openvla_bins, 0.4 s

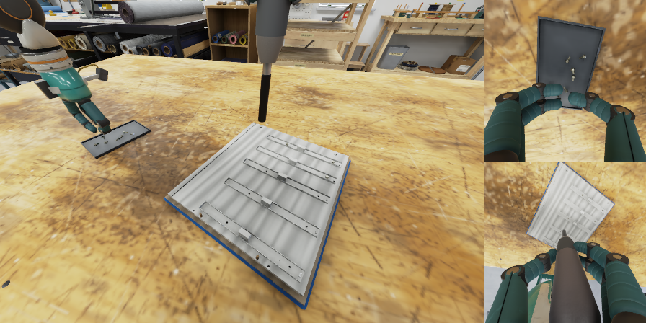R 26 -156 139, 4 72 70, 100 -3 -3, 21, tips 0 -18 143, 12 20 145, -12 19 146. L -363 -79 418, 1 71 71, 85 36 -37, 7, tips 0 13 129, 12 -11 131, -12 -12 131. Base. Head 15 45. Camera 277, 0 -71 -71

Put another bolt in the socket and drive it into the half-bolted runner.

128 128 128 128 128 128 11 128 128 128 128 128 128 128 128 128 128 133 133 128 128 128 15 128 128 128 128 128 128 128 128 128 128 128 128 128 128
